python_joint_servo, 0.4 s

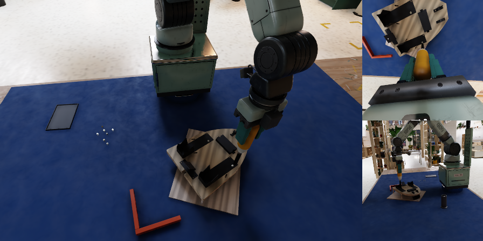R joints -13 34 2 101 -2 45 1, 478 94 238, 1 0 -100, -25 97 0, 35. Camera 740 -129 633, -65 12 -75, 16 99 2
arm.servo_j([-0.227, 0.592, 0.037, 1.759, -0.028, 0.786, 0.024])
arm.gripper.move(0.035)

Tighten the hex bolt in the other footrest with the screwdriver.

arm.servo_j([-0.227, 0.608, 0.036, 1.790, -0.030, 0.739, 0.025])
arm.gripper.move(0.000)
